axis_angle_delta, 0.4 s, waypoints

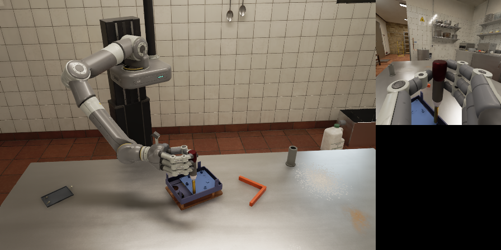R 716 -77 214, 78 63 7, 63 -78 1, 27, tips 0 -24 175, 30 27 178, 0 26 178, -30 24 177. Base. Camera 1544 -600 883, -75 47 -47, 53 84 -2

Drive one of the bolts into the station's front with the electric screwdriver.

position: -0.1 -0.1 -0.6; rotation: -0.70 0.72 -0.02 0.5; gripper: 1.2; thumb: 0.0 2.8 -1.2; index: 0.0 -1.6 -0.5; middle: 0.0 -1.6 -0.5; ring: 0.0 -1.4 -0.5
